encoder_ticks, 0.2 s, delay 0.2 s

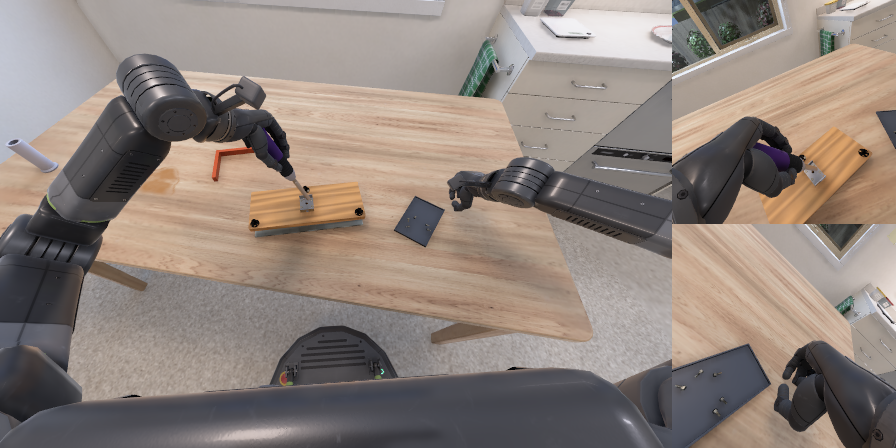R joints 77 75 -89 116 45 -55 63, 471 -352 57, 0 0 -100, 99 -12 0, 1, tips 17 36 106, 18 59 108, 7 44 74, -10 40 66, -21 39 60. L joints 66 39 -45 118 58 -86 57, 482 90 225, -4 -31 -95, -98 19 -2, 22, tips 15 -28 124, 23 -63 125, 7 -67 125, -11 -43 57, -22 -42 51. Torso joints 242. Base. Head -3 53. Camera 108 -5 555, 53 -4 -85, -6 -100 0
2921,2904,1031,3365,2555,1419,2768,1,17,36,106,18,59,108,7,44,74,-10,40,66,-21,39,60,2804,2487,1535,3394,2710,1067,2696,22,15,-28,124,23,-63,125,7,-67,125,-11,-43,57,-22,-42,51,242,0,0,2048,2010,2649

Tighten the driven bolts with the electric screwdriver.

2920,2905,1031,3366,2554,1419,2768,1,17,35,106,18,59,108,6,44,74,-10,40,66,-21,39,60,2965,2298,1383,3217,2607,907,2680,7,14,-48,117,22,-54,121,6,-55,121,-10,-42,57,-21,-41,51,242,0,0,2048,2009,2649
